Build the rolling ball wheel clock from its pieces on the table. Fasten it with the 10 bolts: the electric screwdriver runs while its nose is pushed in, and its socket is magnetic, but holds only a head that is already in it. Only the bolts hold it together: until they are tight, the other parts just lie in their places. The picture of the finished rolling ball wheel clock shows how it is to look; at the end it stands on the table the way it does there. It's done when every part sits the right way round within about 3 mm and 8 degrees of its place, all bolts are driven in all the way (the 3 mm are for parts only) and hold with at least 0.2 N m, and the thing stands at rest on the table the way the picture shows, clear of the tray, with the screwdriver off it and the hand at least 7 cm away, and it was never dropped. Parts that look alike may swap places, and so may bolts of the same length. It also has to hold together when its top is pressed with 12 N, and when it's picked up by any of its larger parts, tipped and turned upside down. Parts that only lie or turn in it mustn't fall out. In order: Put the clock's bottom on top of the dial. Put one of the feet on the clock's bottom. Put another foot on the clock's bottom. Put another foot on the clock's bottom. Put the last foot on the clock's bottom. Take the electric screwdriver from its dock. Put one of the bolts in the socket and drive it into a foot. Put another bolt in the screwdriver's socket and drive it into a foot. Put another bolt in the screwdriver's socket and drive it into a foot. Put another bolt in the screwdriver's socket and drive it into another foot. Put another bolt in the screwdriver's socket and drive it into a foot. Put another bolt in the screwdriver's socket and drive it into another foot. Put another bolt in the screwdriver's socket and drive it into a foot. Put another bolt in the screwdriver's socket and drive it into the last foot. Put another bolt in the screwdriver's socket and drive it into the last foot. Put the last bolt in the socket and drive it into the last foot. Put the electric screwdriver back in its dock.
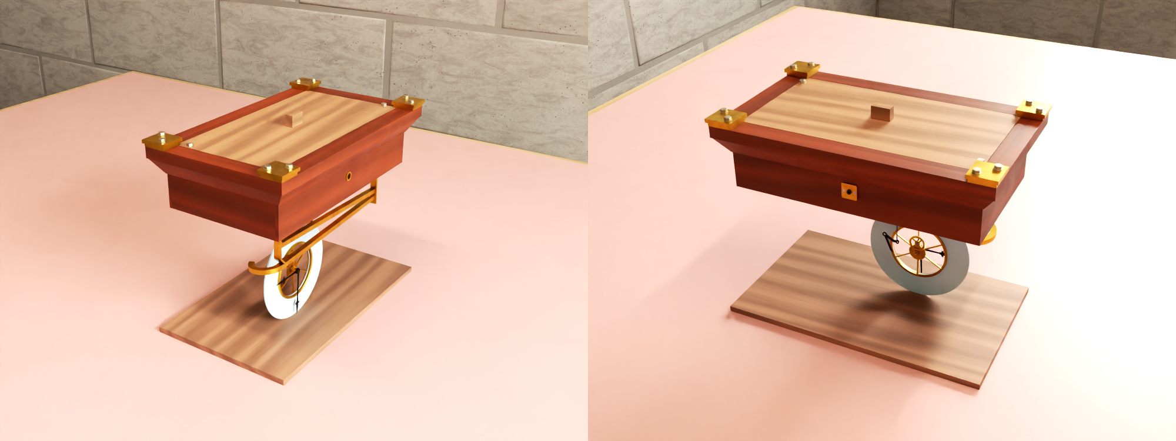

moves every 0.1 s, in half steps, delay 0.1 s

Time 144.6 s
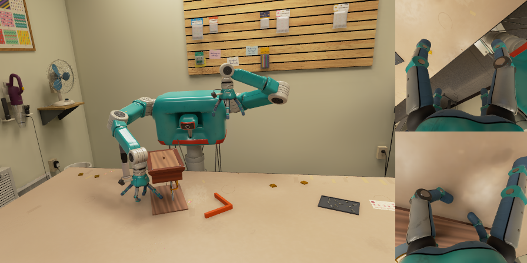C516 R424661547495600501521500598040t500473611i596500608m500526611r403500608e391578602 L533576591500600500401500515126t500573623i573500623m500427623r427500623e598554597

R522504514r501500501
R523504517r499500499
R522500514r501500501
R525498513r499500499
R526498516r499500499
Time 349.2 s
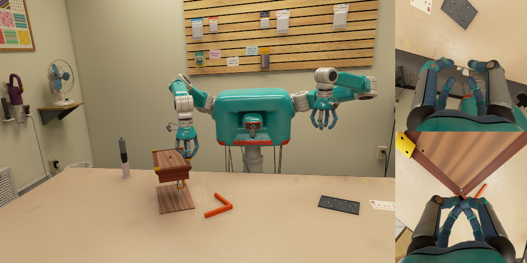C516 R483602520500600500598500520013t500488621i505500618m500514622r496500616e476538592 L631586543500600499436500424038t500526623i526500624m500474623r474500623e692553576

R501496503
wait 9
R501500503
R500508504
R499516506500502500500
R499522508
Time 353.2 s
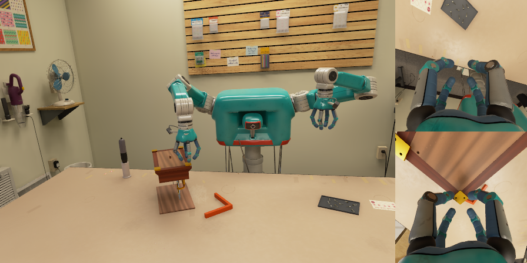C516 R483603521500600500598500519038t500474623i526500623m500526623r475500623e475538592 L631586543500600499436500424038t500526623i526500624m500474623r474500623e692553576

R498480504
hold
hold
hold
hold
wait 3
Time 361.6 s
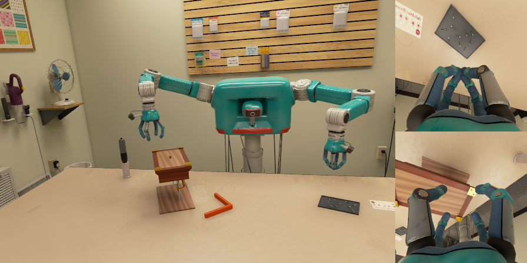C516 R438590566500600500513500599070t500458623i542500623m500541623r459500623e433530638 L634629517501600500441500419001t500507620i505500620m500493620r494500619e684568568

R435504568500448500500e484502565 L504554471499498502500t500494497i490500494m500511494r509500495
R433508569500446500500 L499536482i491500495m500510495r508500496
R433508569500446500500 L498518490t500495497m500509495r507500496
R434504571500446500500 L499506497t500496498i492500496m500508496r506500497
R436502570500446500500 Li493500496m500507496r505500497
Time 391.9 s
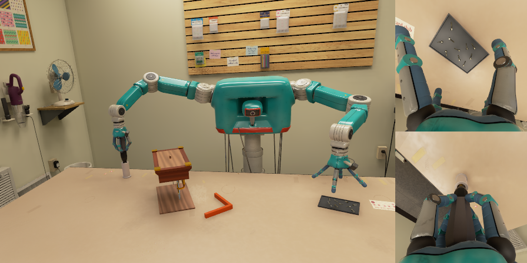C516 R389621614500600500401500510025t500481623i519500623m500519623r480500623e429537666 L634639512500600500442500419126t500573623i596500609m500428623r407500612e680572567

Ri468498479m502466476r534498475
Ri468498479m502466476r534498475
Ri468498479m502466476r534498475
R501498503i468498479m502466476r534498475
R502500501i468498479m502466476r534498475
R502502501i468498479m502466476r534498475
R502504501i468498479m502466476r534498475
R502504501i468498479m502466476r534498475
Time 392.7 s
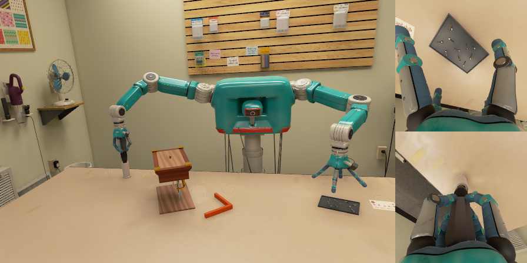C516 R389622614500600500401500510025t500481623i519500623m500519623r480500623e429537666 L634639512500600500442500419126t500573623i596500609m500428623r407500612e680572567

R502502501i468498479m502466476r534498475
R502502501i468498479m502466476r534498475
R501502503i468498479m502466476r534498475
R501494503i468498479m502466476r534498475
Ri468498479m502466476r534498475
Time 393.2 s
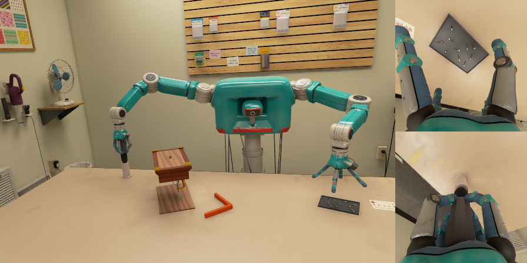C516 R389624614500600500401500510025t500481623i519500623m500519623r480500623e429538665 L634639512500600500442500419126t500573623i596500609m500428623r407500612e680572567

Ri468498479m502466476r534498475
Ri468498479m502466476r534498475
Ri468498479m502466476r534498475
Ri468498479m502466476r534498475
Ri468498479m502466476r534498475
Ri468498479m502466476r534498475
Ri468498479m502466476r534498475
Ri468498479m502466476r534498475
Ri468498479m502466476r534498475
Ri468498479m502466476r534498475
Ri468498478m502466476r534498475
R501498503t500517491i476498486m502474485r526498484
Rt500505498i492499497m501492497r508499497
R501494503t500499500i501500500m500501500r499500500
R498486504500502500500t500498500i502500500m500502500r498500500
R498472504t500497500i503500500m500503500r497500500
R501448503t500496499i504500499m500504499r496500499
R502432501t500487500i513500500m500513500r487500500
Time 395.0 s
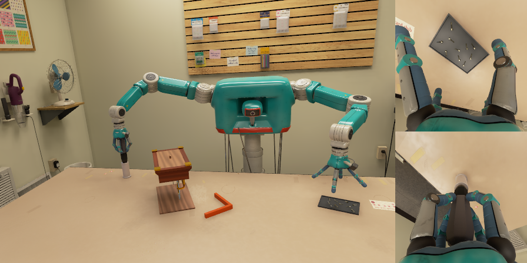C516 R389620614500600500401500511032t500477623i522500623m500522623r477500623e429536668 L634639512500600500442500419126t500573623i596500609m500428623r407500612e680572567

R500420500t500482500i519500500m500519500r482500500
R500414500
R500420500
R499434502
R499452502
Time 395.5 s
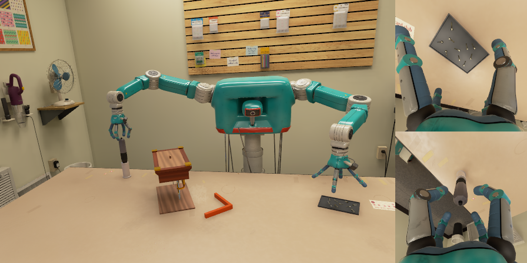C516 R389599614500600500401500511068t500459623i540500623m500541623r460500623e431533672 L635639512500600500442500419126t500573623i596500609m500428623r407500612e680572567

R499468502
R499484502
R499494502
hold
hold
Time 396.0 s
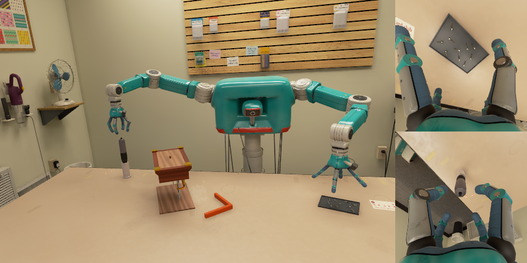C516 R388594614500600500401500511069t500459623i541500623m500542623r459500623e431533672 L634639512500600500442500419126t500573623i596500609m500428623r407500612e680572567

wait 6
Rt500497501i504500501m500502501r496500501
Rt500489502i516500501m500510502r484500501
Rt500479502i533500497m500521502r467500498
Rt500475500i541500492m500526500r455500489
Rt500479498i539500486m500522498r464500488
Ri525500487r477500489
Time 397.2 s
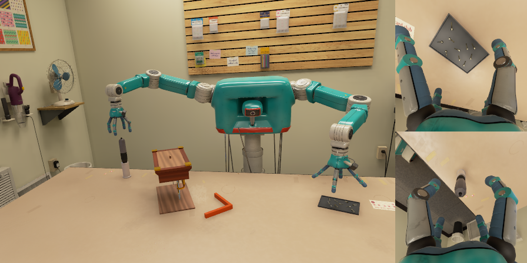C516 R388594614500600500401500511114t500436625i576500621m500564626r423500620e431533672 L634639512500600500442500419126t500573623i596500609m500428623r407500612e680572567

Rr487500491
Ri505500496
Ri506500495
Ri506500495r498500498
Ri503500497
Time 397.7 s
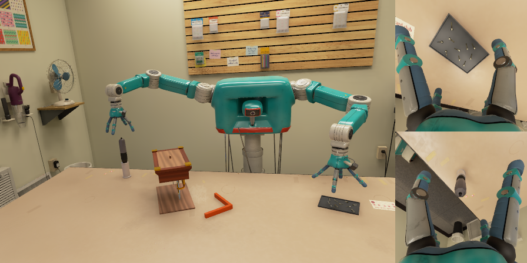C516 R388594614500600500401500511126t500428623i595500610m500572624r405500610e431533672 L634639512500600500442500419126t500573623i596500609m500428623r407500612e680572567

hold
hold
hold
R502496501t500505500m500496500
R508498492500502500500t500512500m500489500
R519498482499506502500t500512500
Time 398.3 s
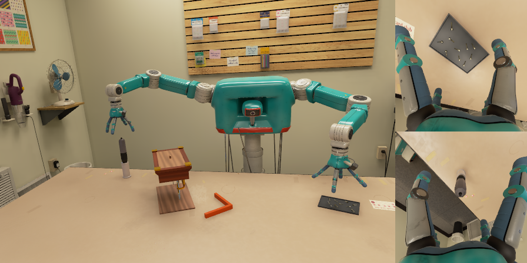C516 R389594614500600500401500511126t500430623i596500608m500570624r406500610e431533672 L634639512500600500442500419126t500573623i596500609m500428623r407500612e680572567

R537500466498514504500t500510500m500490499
R551502453498520504500t500507500m500490499
R563504441498522504500t500505500m500490500
R570506430498526505500t500505500m500489500
R571506429498528505500t500505500m500488500
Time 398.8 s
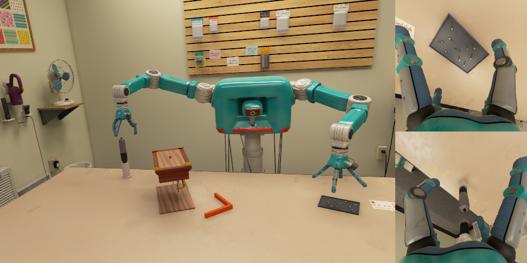C516 R402595601497600499404497527095t500445624i596500608m500553623r406500610e430534668 L634639512500600500442500419126t500573623i596500609m500428623r407500612e680572567

R568506430498528505500t500507500m500489498
R570506430496526505500t500508500m500488494
R571504433496526505500t500508500m500488490
R572504436496528505500t500507498m500488490e500500441
R570504435496528505500t500507496m500489493
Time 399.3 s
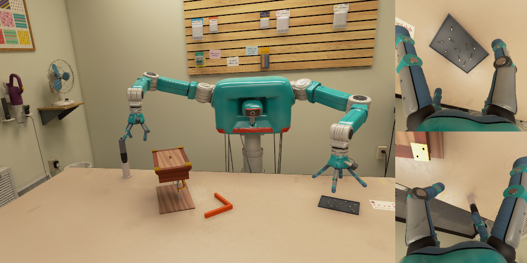C516 R421598582491600498414493551066t500455623i596500608m500535616r406500610e429535653 L634639512500600500442500419126t500573623i596500609m500428623r407500612e680572567

R569504432496528505500t500509493m500496497
R569506432496528505500t500511490m500497498
R570504430494526504500t500512491m500497499
R568504430494526504500t500509495
R566504431494528504500t500504501i499500501m500493497r499500499e527502418
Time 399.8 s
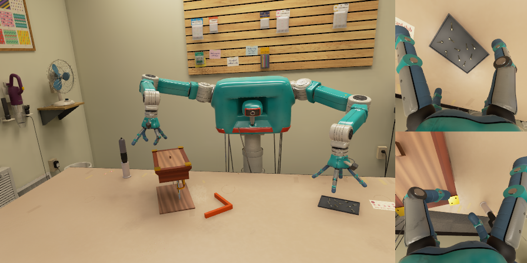C516 R441600563486599497431492572043t500470612i596500608m500527611r405500610e433537632 L635639512500600500442500419126t500573623i596500609m500428623r407500612e680572567

R566504431494528504500t500504501i496500503m500485493r501500501
R569504432493526506500t500510496i495500504m500479487r504500503
R574506432493526506500t500512492i495500504m500483490r506500505
R572504431494526504500t500498499i503500498m500511506r497500497
R572504431494526504500
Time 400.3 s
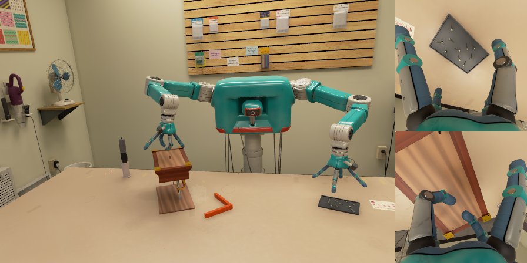C516 R460602543481598496452494588011t500482608i592500612m500507600r409500613e445540609 L634639512500600500442500419126t500573623i596500609m500428623r407500612e680572567

R571506433493526506500r496500496
R568508434491526505500t500497501r497500497
R562510440492524503500
R553508449494520504500
R540504465495514502500
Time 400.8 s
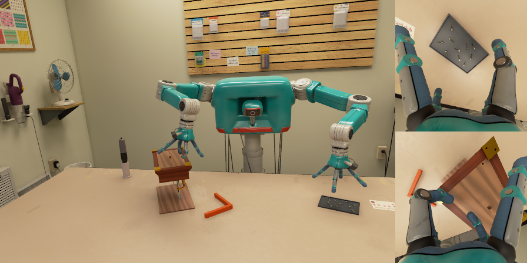C516 R479605525476597496475498597037t500474611i596500608m500525611r408500612e464544592 L634638512500600500442500419126t500573623i596500609m500428623r407500612e680572567

R524498480497508501500
R512496492497504501500
hold
hold
hold
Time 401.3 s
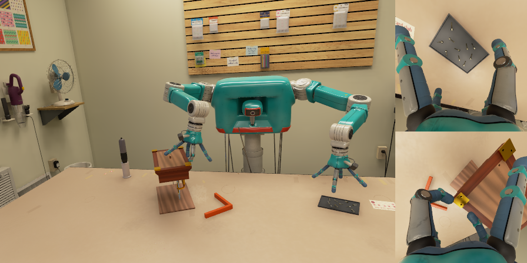C516 R484606521475597495481500598038t500474611i596500608m500525611r408500612e468545589 L635638512500600500442500419126t500573623i596500609m500428623r407500612e680572567

hold
hold
hold
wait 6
R497500501
R495508502
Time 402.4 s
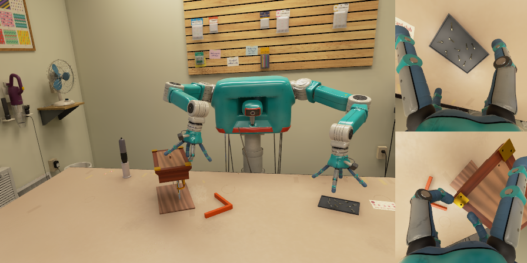C516 R483606521475597495481500598038t500474611i596500608m500525611r408500612e468545589 L634638512500600500442500419126t500573623i596500609m500428623r407500612e680572567

R494518504
R494522504
R496522505
R498514504
R501506503
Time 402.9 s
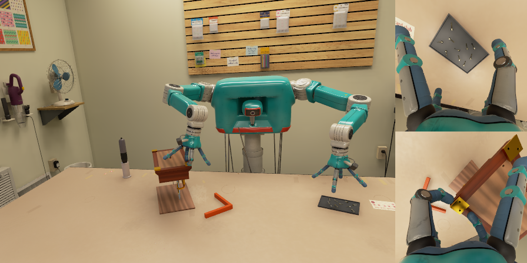C516 R482612521475597495481500598038t500474611i596500608m500525611r408500612e466548589 L634638512500600500442500419126t500573623i596500609m500428623r407500612e680572567

R502502501
hold
hold
Rt500504500m500497500r496500496
Rt500503499m500498499
